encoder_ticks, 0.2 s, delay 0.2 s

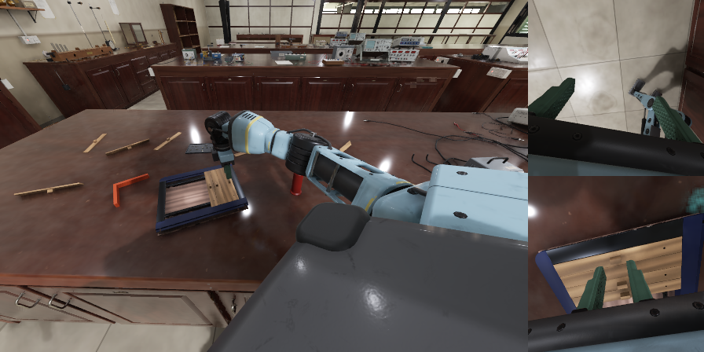R joints 101 35 -65 52 -110 93 -50, 652 -379 77, 0 0 -100, -89 45 0, 31. L joints 56 132 -55 130 110 -53 24, 245 525 158, 0 0 -100, 34 -94 1, 110. Torso joints 383. Base. Head -49 41. Camera 179 -63 534, 50 -57 -65, -75 -66 0
3202,2449,1312,2641,794,3104,1481,31,2685,3548,1420,3526,3302,1444,2320,110,383,0,0,2048,1494,2511

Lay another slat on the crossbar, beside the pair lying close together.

3207,2451,1313,2643,796,3111,1481,31,2685,3548,1420,3527,3302,1444,2320,110,383,0,0,2048,1494,2511
